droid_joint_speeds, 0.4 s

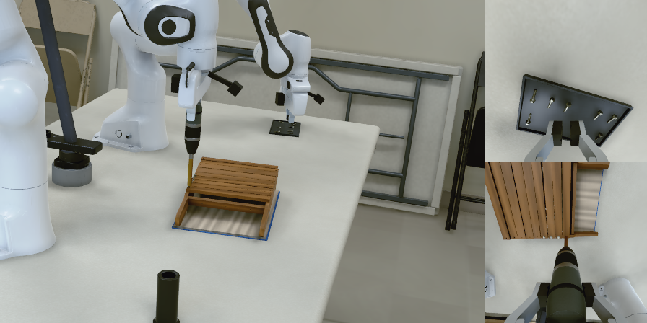R joints 24 -20 24 151 10 47 33, 335 -62 249, 0 0 -100, 11 -99 0, 37. L joints -67 29 20 132 -26 23 -180, 430 720 38, 0 0 -100, 44 -90 0, 9. Camera 830 -1692 751, -21 92 -34, 97 25 8

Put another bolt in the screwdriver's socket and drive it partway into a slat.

[0.00, 0.00, 0.00, 0.00, 0.00, 0.00, 0.00, 0.98, -0.10, 0.12, 0.05, -0.04, -0.23, -0.05, -0.53, 0.88]
